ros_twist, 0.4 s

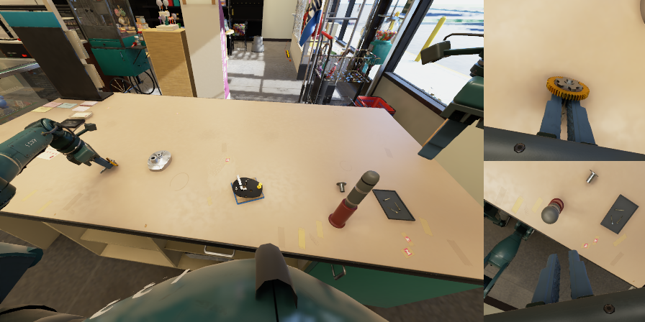R 389 -290 312, 0 0 -100, 71 -70 0, 13. L 518 609 24, 30 -18 -94, -52 -86 0, 9. Base. Camera 111 11 506, 72 10 -69, 14 -99 0

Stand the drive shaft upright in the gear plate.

right_twist: {linear: {x: 0.000, y: 0.000, z: 0.000}, angular: {x: 0.00, y: 0.00, z: 0.00}}
right_gripper: {position: 0.013}
left_twist: {linear: {x: 0.000, y: 0.000, z: 0.038}, angular: {x: 0.00, y: 0.00, z: 0.00}}
left_gripper: {position: 0.000}
cmd_vel: {linear: {x: 0.000, y: 0.000}, angular: {z: 0.000}}
